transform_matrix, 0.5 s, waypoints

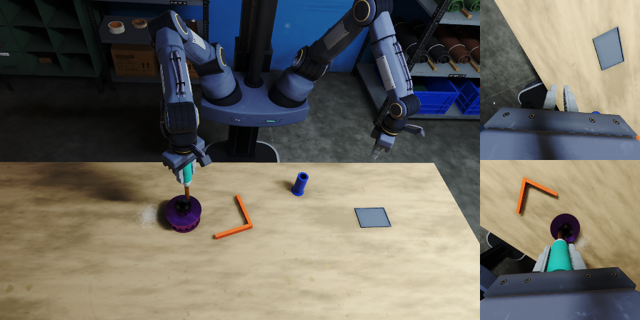R 587 -262 233, 0 0 -100, 71 -70 0, 35. L 429 398 152, 0 0 -100, 87 -49 0, 14. Base. Camera 1146 -197 987, -63 10 -77, 5 100 8
right matrix: 0.700 0.714 0.003 0.587 0.714 -0.700 -0.002 -0.262 0.001 0.003 -1.000 0.233; gripper: 0.035
left matrix: 0.493 0.870 -0.001 0.429 0.870 -0.493 0.000 0.398 -0.001 -0.001 -1.000 0.152; gripper: 0.014
base: 0.000 0.000 0.000

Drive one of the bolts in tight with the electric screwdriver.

right matrix: 0.700 0.714 0.003 0.587 0.714 -0.700 -0.002 -0.262 0.001 0.003 -1.000 0.225; gripper: 0.000
left matrix: 0.493 0.870 -0.001 0.429 0.870 -0.493 -0.001 0.398 -0.001 -0.001 -1.000 0.152
